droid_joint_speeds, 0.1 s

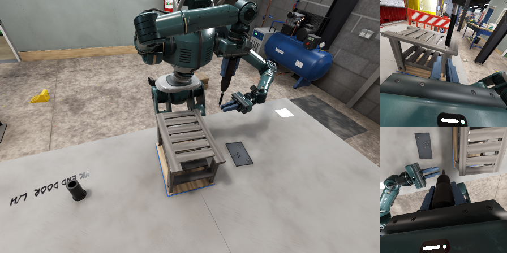R joints 118 13 -85 89 -63 101 -99, 386 7 413, 0 0 -100, 0 -100 0, 37. L joints 42 55 -61 113 -38 39 -84, 388 40 229, 1 -99 -13, -100 0 -2, 12. Torso joints 396. Base. Camera 914 -435 735, -63 36 -69, 41 90 10

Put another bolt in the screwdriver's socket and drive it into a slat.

[-0.11, 0.36, -0.03, 0.05, -0.13, 0.08, -0.32, 1.00, 0.87, 0.20, -0.57, -0.14, -1.18, 0.40, 0.51, 0.89, 0.000, 0.000, 0.000, 0.00]
